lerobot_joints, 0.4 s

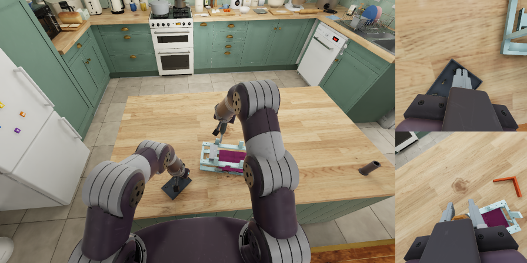R joints -5 47 -2 100 88 -18 -63, 627 -208 283, 57 -25 -78, -42 -91 -1, 35. L joints -21 47 65 52 19 0 -19, 455 40 18, 25 -10 -96, -34 -94 1, 2. Torso joints 804. Base. Camera 21 -7 915, 64 -6 -76, -9 -100 0
{"right_j1.pos": -4.9, "right_j2.pos": 47.2, "right_j3.pos": -1.5, "right_j4.pos": 99.5, "right_j5.pos": 87.5, "right_j6.pos": -17.5, "right_j7.pos": -63.4, "right_grip.pos": 38, "left_j1.pos": -20.5, "left_j2.pos": 46.7, "left_j3.pos": 65.1, "left_j4.pos": 51.9, "left_j5.pos": 19.3, "left_j6.pos": 0.4, "left_j7.pos": -18.7, "left_grip.pos": 2, "t1.pos": 803.5, "forward.pos": 0.0, "left.pos": 0.0, "turn_left.pos": 0.0}

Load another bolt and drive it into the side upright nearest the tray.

{"right_j1.pos": -5.2, "right_j2.pos": 47.5, "right_j3.pos": -1.2, "right_j4.pos": 99.3, "right_j5.pos": 86.8, "right_j6.pos": -17.7, "right_j7.pos": -62.3, "right_grip.pos": 27, "left_j1.pos": -20.6, "left_j2.pos": 46.9, "left_j3.pos": 65.3, "left_j4.pos": 51.4, "left_j5.pos": 19.3, "left_j6.pos": 0.5, "left_j7.pos": -18.8, "left_grip.pos": 0, "t1.pos": 803.6, "forward.pos": 0.0, "left.pos": 0.2, "turn_left.pos": 0.0}
